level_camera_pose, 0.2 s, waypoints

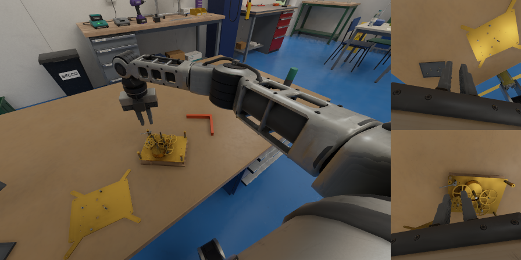R -184 367 414, 0 100 0, 97 0 23, 20. L -434 303 137, 0 100 0, 97 0 -25, 15. Base. Head -25 45. Camera 497, 0 71 71, 100 0 0
R454592354500600500597500523020 L391576284500600500597500475015 B500500500 E500500

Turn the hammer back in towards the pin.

R454595353500600500597500523018 E501500
